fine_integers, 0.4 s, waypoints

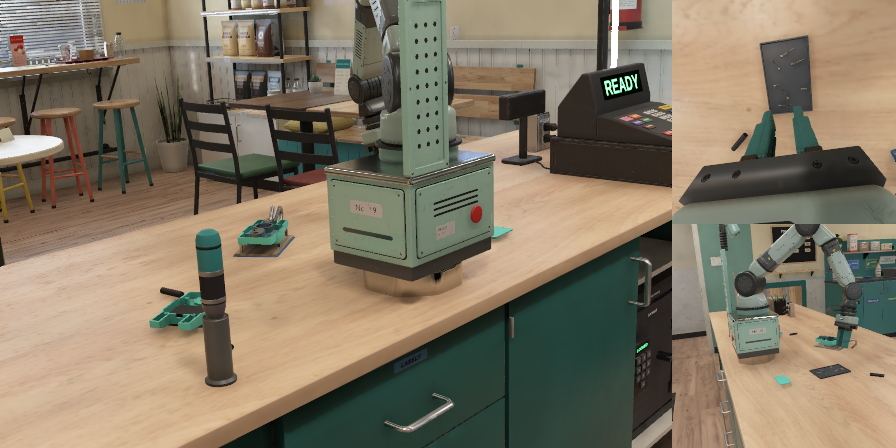R 316 -319 114, -25 -8 -97, -15 99 -4, 27. Camera -1038 1251 552, 68 -69 -26, -72 -69 -5
31551,-31936,11409,2058,-28792,857,2722

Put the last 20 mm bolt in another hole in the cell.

30715,-31862,7801,4104,-24600,2432,2722
